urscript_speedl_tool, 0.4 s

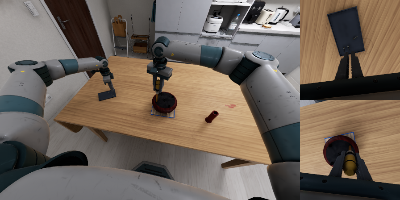R 49 454 450, 0 100 1, -85 0 53, 29. L -326 625 618, 1 100 0, -26 0 97, 8. Base. Camera 1441, 0 78 63, 100 0 0

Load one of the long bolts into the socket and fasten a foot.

speedl(in_tool([0.000, 0.001, 0.004, 0.00, 0.00, 0.00]), a=5) # right
rq_move(216) # right
speedl(in_tool([0.000, 0.000, 0.000, 0.00, 0.00, 0.00]), a=5) # left
rq_move(237) # left
set_base([0.000, 0.000, 0.000])
